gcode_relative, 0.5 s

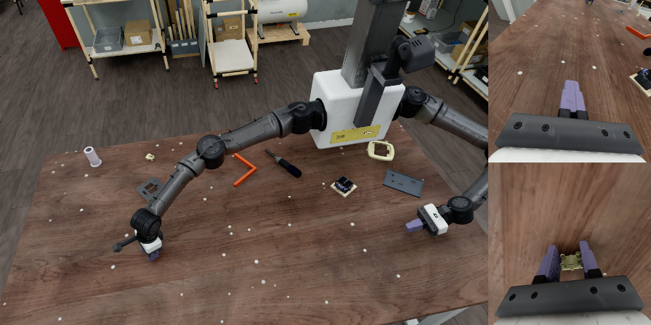R 374 -865 780, 9 -17 -98, -88 -48 0, 34. L 491 46 840, 0 -94 -34, -100 0 0, 0. Base. Camera 929 -604 1824, -65 11 -75, 19 98 -2

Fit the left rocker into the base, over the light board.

T1 G91 G1 X-0.1 Y0.0 Z8.2 A0.0 B0.0 C0.0 S0.3
